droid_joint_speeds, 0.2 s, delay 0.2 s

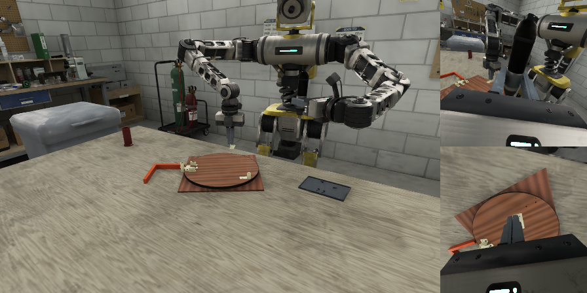R joints 96 36 -124 112 -98 61 62, 376 -148 94, 0 -1 -100, -27 96 -1, 0. L joints 62 36 -63 58 -25 106 -96, 439 139 298, -56 -83 0, -83 56 -3, 30. Torso joints 443. Base. Camera 1280 328 481, -80 -47 -37, -49 87 -4

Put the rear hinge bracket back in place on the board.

[-0.06, -0.06, 0.11, 0.05, -0.03, 0.09, 1.07, 1.00, 0.00, 0.00, 0.00, 0.00, 0.00, 0.00, 0.00, 0.81, 0.000, 0.000, 0.000, 0.00]
